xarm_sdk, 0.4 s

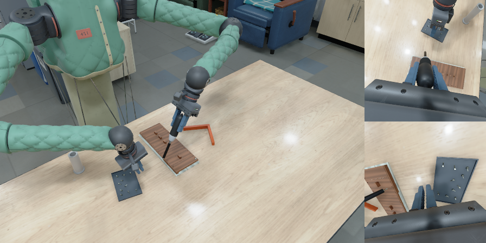R 731 -150 823, 0 22 -97, -1 -97 -22, 6. L 750 33 964, 0 -51 -86, -100 1 -1, 32. Base. Camera 1422 -450 1693, -61 46 -65, 62 78 -2
right.set_servo_cartesian([731.3, -149.7, 823.2, -167.1, 0.0, -0.5])
right.set_gripper_position(50)
left.set_servo_cartesian([750.1, 33.0, 963.9, -179.6, -30.4, -91.0])
left.set_gripper_position(250)
base.move(0.0, 0.0, 0.0)

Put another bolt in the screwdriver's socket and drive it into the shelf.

right.set_servo_cartesian([725.7, -174.2, 818.9, -174.0, 3.6, -29.9])
right.set_gripper_position(64)
left.set_servo_cartesian([749.9, 32.9, 964.9, -179.6, -30.5, -91.0])
left.set_gripper_position(0)
base.move(0.0, -0.1, 0.0)
